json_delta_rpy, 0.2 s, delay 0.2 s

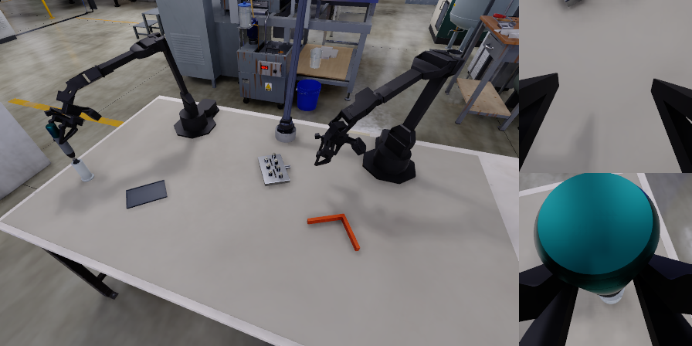R 538 -706 200, 67 -13 -74, -19 -98 0, 31. L 238 192 113, 1 -32 -95, -100 0 -1, 66. Camera 967 231 738, -66 -25 -71, -34 94 -2

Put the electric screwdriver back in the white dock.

{"right": {"position": {"x": -1.1, "y": -1.8, "z": -13.0}, "rotation": {"roll": -0.4, "pitch": 0.0, "yaw": -0.6}, "grip": 0.39}}
